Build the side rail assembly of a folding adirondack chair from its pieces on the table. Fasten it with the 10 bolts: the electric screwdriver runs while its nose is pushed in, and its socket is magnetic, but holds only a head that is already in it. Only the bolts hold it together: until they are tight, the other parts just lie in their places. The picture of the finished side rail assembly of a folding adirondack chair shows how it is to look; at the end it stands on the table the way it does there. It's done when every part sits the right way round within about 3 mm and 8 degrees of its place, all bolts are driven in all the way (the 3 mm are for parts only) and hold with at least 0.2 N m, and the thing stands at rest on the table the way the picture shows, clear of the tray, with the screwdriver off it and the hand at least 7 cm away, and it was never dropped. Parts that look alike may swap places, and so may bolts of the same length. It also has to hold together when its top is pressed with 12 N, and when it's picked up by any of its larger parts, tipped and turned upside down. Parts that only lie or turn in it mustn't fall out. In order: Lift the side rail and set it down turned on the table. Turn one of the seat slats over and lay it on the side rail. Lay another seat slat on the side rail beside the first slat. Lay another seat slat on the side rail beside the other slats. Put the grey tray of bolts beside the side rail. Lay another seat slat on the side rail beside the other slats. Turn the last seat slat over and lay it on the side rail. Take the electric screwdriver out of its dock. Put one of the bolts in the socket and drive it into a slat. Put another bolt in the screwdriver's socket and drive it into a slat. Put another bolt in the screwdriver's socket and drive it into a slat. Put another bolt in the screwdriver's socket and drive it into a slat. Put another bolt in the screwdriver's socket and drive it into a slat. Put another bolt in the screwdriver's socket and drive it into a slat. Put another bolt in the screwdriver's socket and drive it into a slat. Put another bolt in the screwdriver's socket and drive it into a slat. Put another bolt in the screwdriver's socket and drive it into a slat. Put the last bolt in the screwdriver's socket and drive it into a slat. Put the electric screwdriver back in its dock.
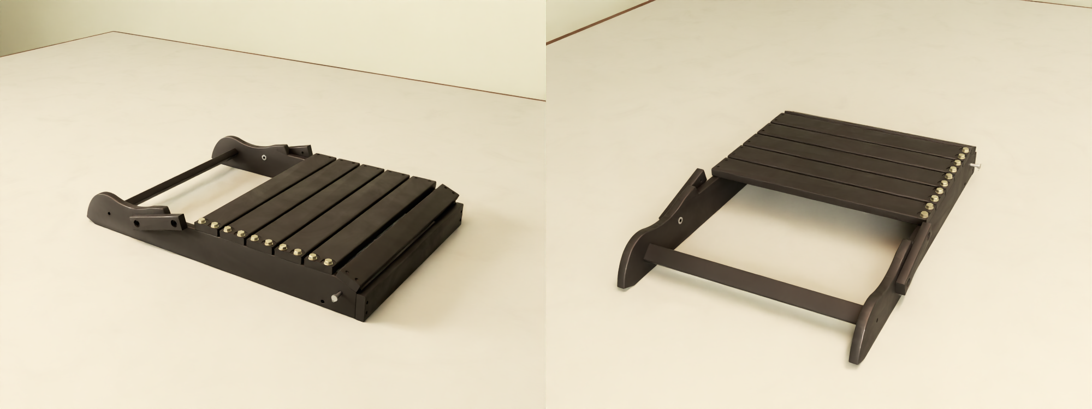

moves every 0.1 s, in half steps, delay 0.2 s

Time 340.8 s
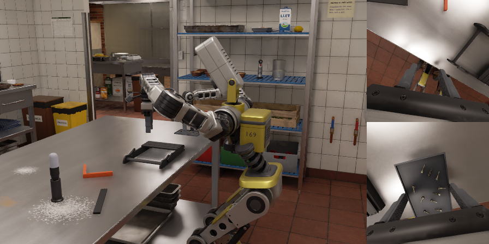C514 R503650779500600500540500591096e573591794 L460608637500600499506501600050e484566569

R494494497 L501500494
hold
hold
R500494498
hold
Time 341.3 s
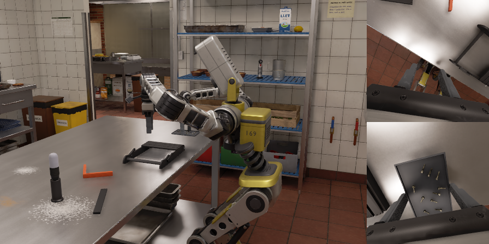C514 R500650777500600500539500592096e570591794 L460608634500600499503501600050e485567568

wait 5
R500498500
R500504498
R500512498
R500518498
R500526498
R500530496
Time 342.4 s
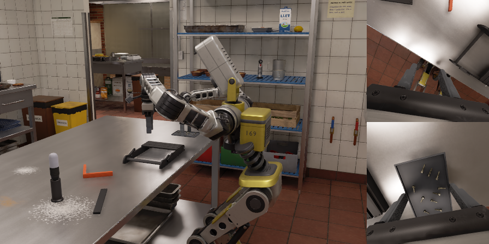C514 R500653777500600500539500592096e570592794 L460608634500600499503501600050e485567568

R498528496
R498522498
R500514498
R500508498
R498502500
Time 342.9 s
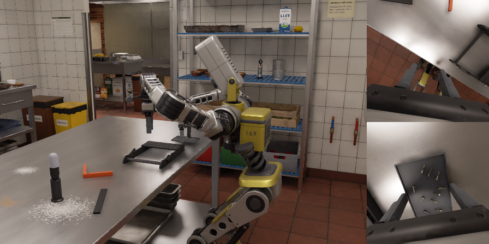C514 R500662777500600500539500592096e568594794 L460608634500600499503501600050e485567568

R498500502
R500500500
R502500500
hold
R500498500
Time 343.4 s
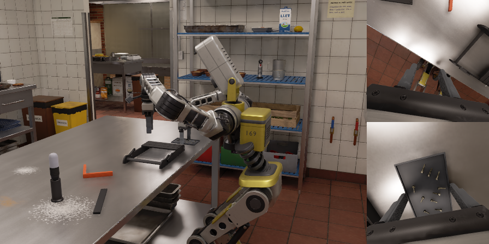C514 R499664777500600500539500592096e568594794 L460608634500600499503501600050e485567568

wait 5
R500502500500500500514
hold
hold
hold
hold
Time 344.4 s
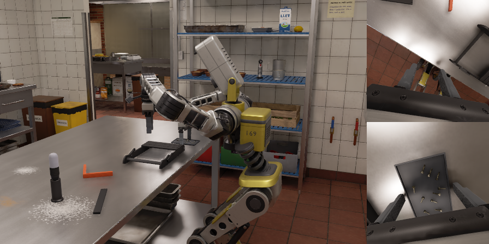C514 R499664777500600501538499592110e568594794 L460608634500600499503501600050e485567568

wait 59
L500500500500500500506
R500494500 L496502496500496500500
R500488500 L491506491500490500500
R500474498500498500500 L480514482500480500500
R500462498500494500500 L469520473500470500500
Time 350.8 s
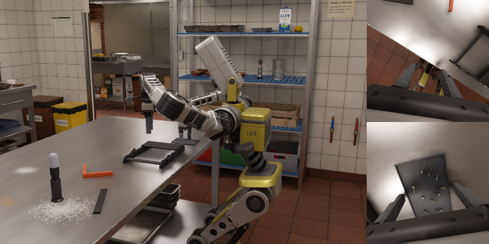C514 R499663777500600500538500592110e568594794 L460609633500600499500501600056e485567568

R502454496500484500500 L460526462500456500500
R507450493500472500494 L451532453500446500500
R509444491500458500500 L444540444500438502500
R509442487500446498494e506480497 L439544438500434502500
R508446483500434498500 L435544437500432500500
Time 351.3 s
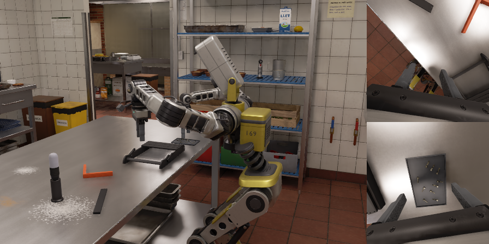C514 R501651775500600500519500598104e570592794 L448616623501600499459501591056e485575563

R510450479500424500494 L433544437500430500500
R512454479500418500500 L433542437498430502500e495530492
R512456479500418498494 L435544437498430502500
R510458479500418498500 L433544439500432502500
R512460479500418500494 L433542441500434502500
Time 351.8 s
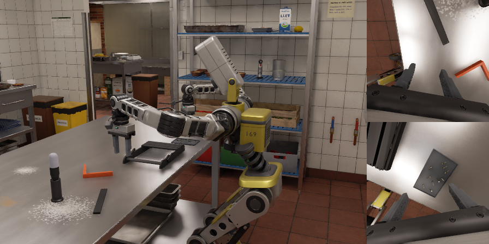C514 R503637770500600501452499588085e571588794 L431628606501600500412501548056e485583560

R512458479500418500500 L442536448500442500500
R512456479500418498494e500484498 L451530457500450502500
R512456481500416498500 L463522470500462502500
R512456481500416500494 L472516479498474502500e487510507
R512458481498418500500 L483508488498486500500
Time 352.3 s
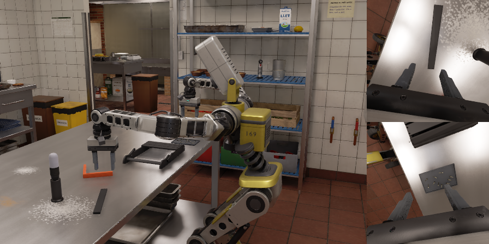C514 R506626764500600501405500530073e571585793 L417637593501600500400501500056e482584563

R512456481498418498494 L491504493500494500500
R512456481500418498500
R510458481500422500494
R508464483500430500500
R509468487500440500495
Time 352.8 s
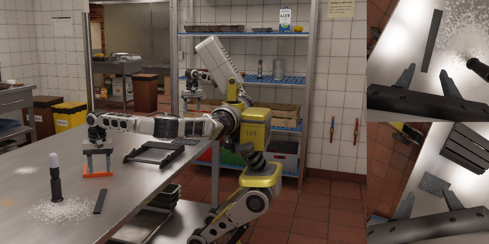C514 R509614759500600500410500457055e569582792 L414639591501600500400501493056e480586564

R507476489500454500500e498488496
R503484492500468500500
R502490496500482500500
R502496498500492500500
hold
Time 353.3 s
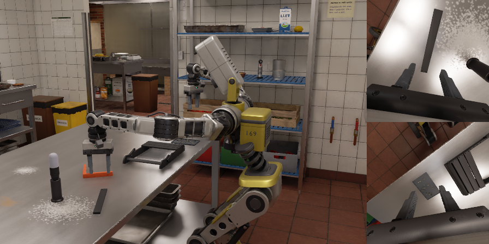C514 R511608757500600500432500426050e568580792 L414639591501600500400501493056e480586564

R500500500
hold
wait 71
L500504500500500500495
L500512502
L500526502500500500495
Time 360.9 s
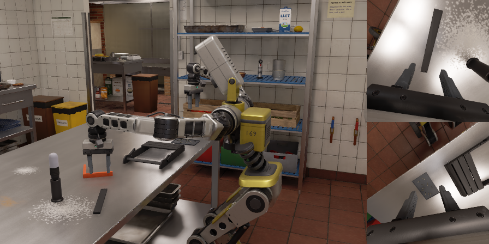C514 R511608757500600500433500426050e568580792 L414639591501600500400501493051e480586564

L500544504
L500560504500500500496
L502572502
L502572500
L500562500
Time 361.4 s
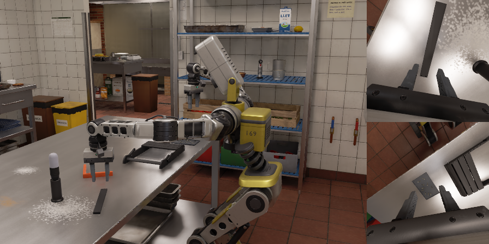C514 R511608757500600500433500426050e568580792 L414651592501600500400501493042e480589564

L500546502
L498532502
L498520502
L500510502
L500504502
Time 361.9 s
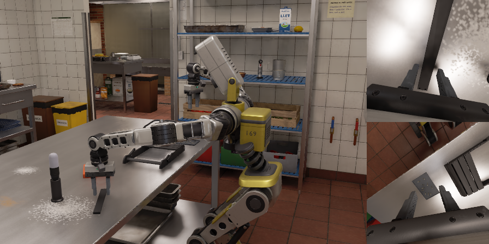C514 R511608757500600500433500426050e568580792 L414663592501600500400501493042e478592564

hold
hold
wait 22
L500500500500500500495
hold
L500500500500500500495
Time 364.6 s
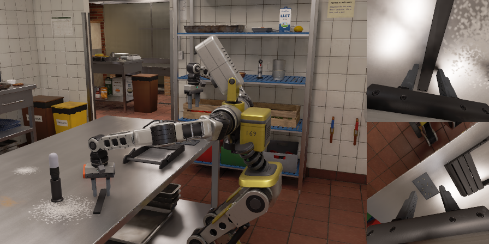C514 R511608757500600500433500426050e568580792 L414664593501600500400501493042e478592564

hold
L500500500500500500495
hold
L500500500500500500495
hold
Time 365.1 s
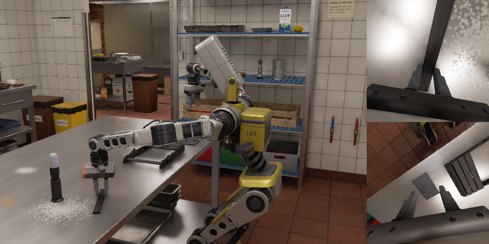C514 R511608757500600500433500426050e568580792 L414664593501600500400501493027e478592564

hold
hold
L500500500500500500495
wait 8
L500498500
L500492500
L500484500
L502472504500502500500
L505464512500506500500
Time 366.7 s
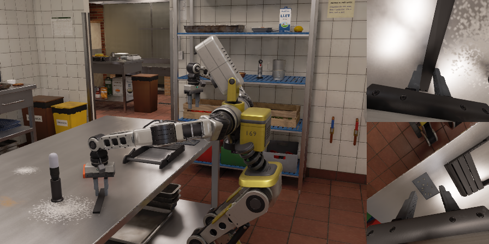C514 R511608757500600500433500426050e568580792 L414662593500600500400500493025e478592564

L511458525502512500500
L518456540502518500500
L524456556504526500500
L530462569504532500500
L535472581504538498500
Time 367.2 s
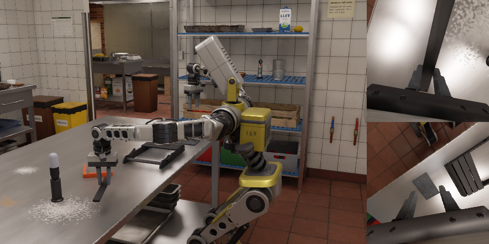C514 R511608757500600500433500426050e568580792 L418651601500600502400500507025e479590564

L538480589506544499500
L542488592506546499500
L544492592506544499500
L544496594506544499500e477484529
L542498594506544501500
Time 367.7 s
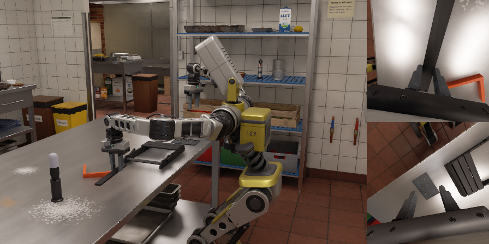C514 R511608756500600500433500426050e568579792 L428646624502600505410499544025e476587568

L542500594506544501500
L544502594508544501500
L544502594508544503500e473488545
L544500594506544503500
L544498594506542503500
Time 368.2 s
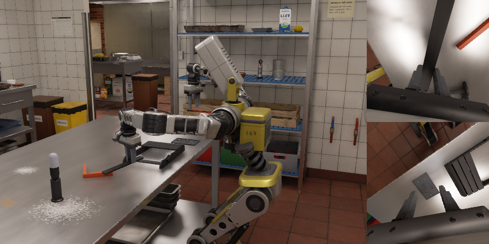C514 R511608756500600500433500426050e568579792 L440646649504599510436495576025e468584578

L544498594508542503500
L546500594508544503500e475490565
L544498594506544503500
L540498594506544503500
L538500594509544505500
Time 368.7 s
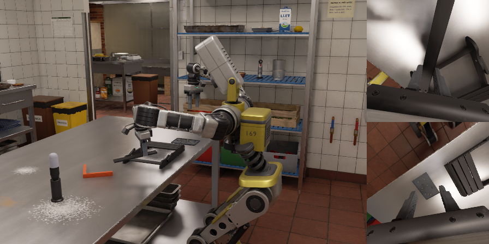C514 R511608757500600500433500426050e568580792 L452646674506599514471488595025e461581596

L540502592509542505500
L542502592509542505500e490500577
L542502590509542507500
L539504582509540507500
L534502573509534505500
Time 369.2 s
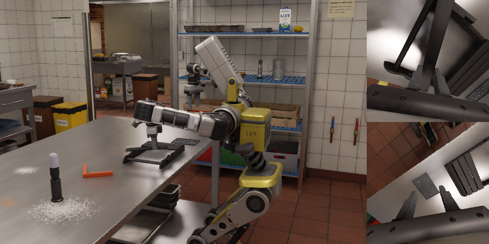C514 R511608757500600500433500426050e568580792 L463646699507598518511481598025e458582617

L529502561506528503500
L521502546504522504500
L514502533502514504500
L508500517502508502500
hold
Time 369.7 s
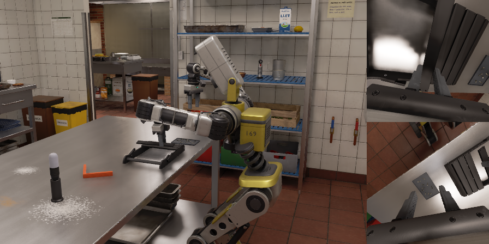C514 R511608757500600500433500426050e568580792 L470647713509597521535477591025e459584631

hold
hold
L500500500
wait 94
L502502500
L502506500
L504512500
